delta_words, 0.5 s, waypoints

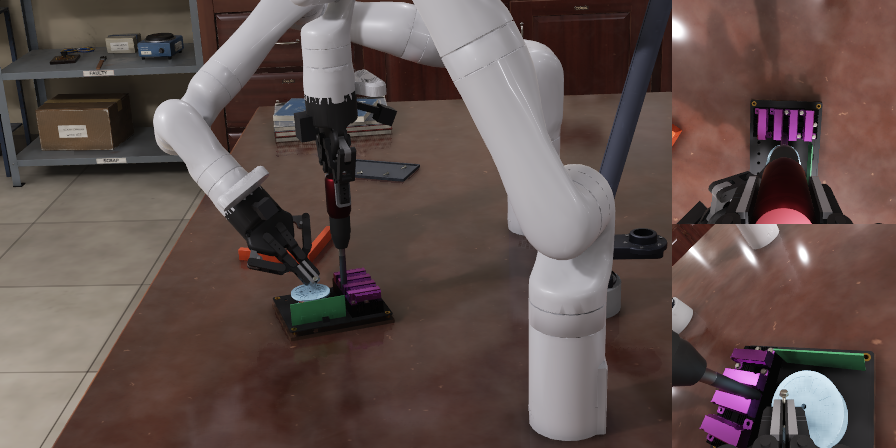R -93 693 1584, 62 67 -41, -77 43 -47, 2. L -33 557 1578, 1 100 2, 30 1 -95, 38. Camera 1524, -2 36 93, 100 7 0

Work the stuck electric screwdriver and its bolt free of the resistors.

R left 4 up 11 away 8 tipaway 0 close 2 L right 0 tipright 1 close 10
